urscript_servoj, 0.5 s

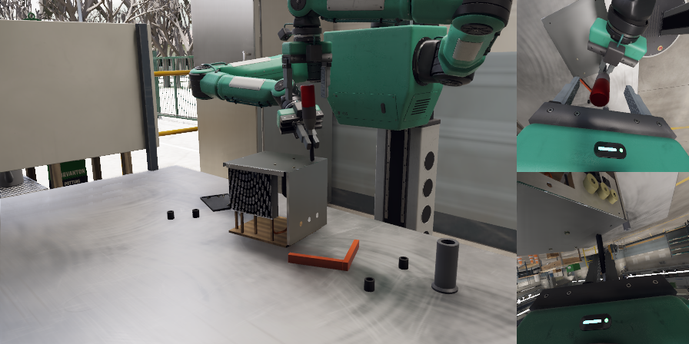R joints 82 28 -95 122 -145 40 -121, 501 109 233, 38 77 -51, -87 49 8, 10. L joints 109 33 -91 109 -72 94 147, 504 97 353, -1 -1 -100, -94 33 0, 86. Torso joints 618. Camera 1343 865 438, -64 -73 -24, -75 67 -3
servoj([1.4393, 0.4913, -1.6618, 2.1336, -2.5242, 0.6915, -2.1049]) # right
rq_move(233) # right
servoj([1.9029, 0.5799, -1.5801, 1.9069, -1.2493, 1.6374, 2.5691]) # left
rq_move(55) # left
set_torso([0.618])

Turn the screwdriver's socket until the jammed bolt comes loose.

servoj([1.7945, 0.4326, -2.0430, 2.0029, -2.0119, 0.1255, -2.5442]) # right
rq_move(255) # right
servoj([1.9037, 0.5821, -1.5793, 1.9085, -1.2486, 1.6378, 2.5690]) # left
